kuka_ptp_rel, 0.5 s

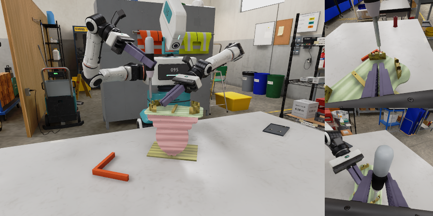R joints 87 49 -36 76 -75 92 -27, 569 -243 363, 41 72 -56, 87 -50 -1, 32. L joints 114 10 -113 83 -47 17 -18, 552 -189 204, 30 -81 -50, -94 -34 0, 4. Torso joints 217. Base. Camera 1328 -427 409, -92 27 -27, 29 96 0

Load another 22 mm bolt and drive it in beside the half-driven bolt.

R: PTP_REL {A1 0.10, A2 -0.14, A3 -0.06, A4 -0.51, A5 -0.07, A6 0.12, A7 -0.31}
R: GRIP(0.0)
L: PTP_REL {A1 -1.47, A2 -0.22, A3 -0.66, A4 0.00, A5 -0.62, A6 -1.27, A7 -0.47}
L: GRIP(7.2)
